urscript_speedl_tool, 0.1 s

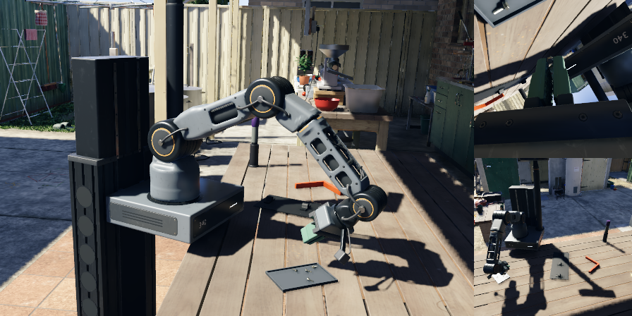R 196 486 1136, -62 64 46, -77 -38 -51, 6. Base. Camera 571, 1 25 97, 100 -3 0

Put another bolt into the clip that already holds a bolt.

speedl(in_tool([-0.169, -0.142, -0.008, -0.21, 0.54, 0.56]), a=5)
rq_move(255)
set_base([0.000, 0.000, 0.00])
